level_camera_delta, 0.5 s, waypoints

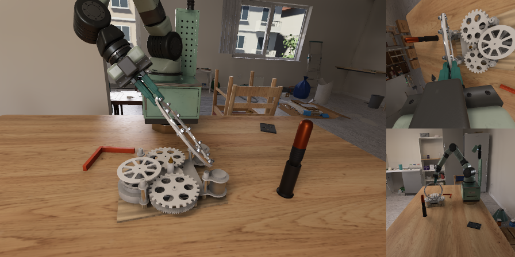R -83 135 487, 67 74 -7, -74 64 -21, 9. Camera 1158, 2 40 92, 100 -6 0

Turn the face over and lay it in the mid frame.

R499514500500499497491
